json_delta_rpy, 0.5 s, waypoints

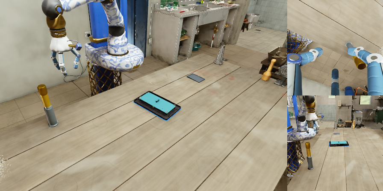R 345 -480 286, 0 1 -100, -4 -100 -1, 65, tips 0 -41 147, 35 20 147, -35 20 147. Base. Camera 1141 -741 679, -60 56 -57, 67 75 4

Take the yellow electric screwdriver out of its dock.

{"arm": {"position": {"x": -12.2, "y": -19.4, "z": -0.9}, "rotation": {"roll": -0.5, "pitch": 0.1, "yaw": -0.1}, "thumb": {"thumb_x": 0.0, "thumb_y": -0.2, "thumb_z": 0.3}, "index": {"index_x": 0.4, "index_y": 0.1, "index_z": 0.1}, "middle": {"middle_x": -0.3, "middle_y": 0.3, "middle_z": 0.1}}}
